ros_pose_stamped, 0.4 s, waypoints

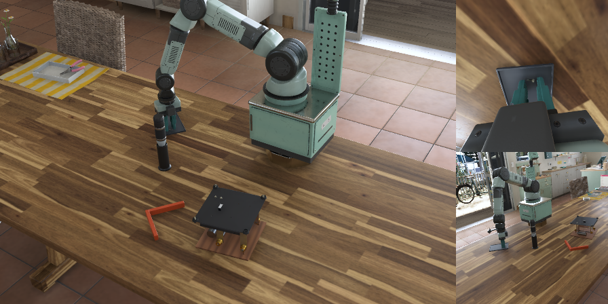R 106 -500 16, -2 -3 -100, 85 -53 0, 21. Camera 1577 808 1263, -67 -47 -58, -55 83 -4
pose: {position: {x: 0.1063, y: -0.4997, z: 0.0163}, orientation: {x: 0.875, y: 0.484, z: -0.015, w: 0.011}}
gripper: {position: 0.0208}

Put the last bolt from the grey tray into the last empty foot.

pose: {position: {x: 0.1067, y: -0.4999, z: 0.0290}, orientation: {x: 0.918, y: 0.396, z: -0.016, w: 0.009}}
